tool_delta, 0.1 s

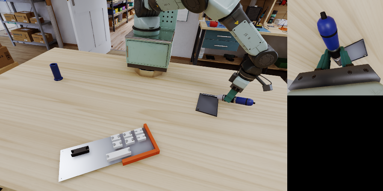R 420 431 558, -12 99 11, -69 0 -72, 32. Camera 1247, 2 61 79, 100 -3 0

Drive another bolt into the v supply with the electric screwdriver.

R498499501501502501468
